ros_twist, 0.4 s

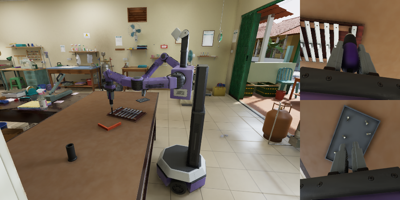R 523 -259 59, 0 34 -94, 100 -1 -1, 14. L 644 251 175, 1 -1 -100, 97 -23 1, 30. Base. Camera -65 1325 581, 29 -90 -33, -95 -30 0

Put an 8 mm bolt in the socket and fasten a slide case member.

right_twist: {linear: {x: 0.000, y: 0.000, z: 0.000}, angular: {x: 0.00, y: 0.00, z: 0.00}}
right_gripper: {position: 0.014}
left_twist: {linear: {x: 0.000, y: 0.000, z: 0.012}, angular: {x: 0.01, y: -0.01, z: 0.09}}
left_gripper: {position: 0.000}
cmd_vel: {linear: {x: 0.000, y: 0.000}, angular: {z: 0.000}}
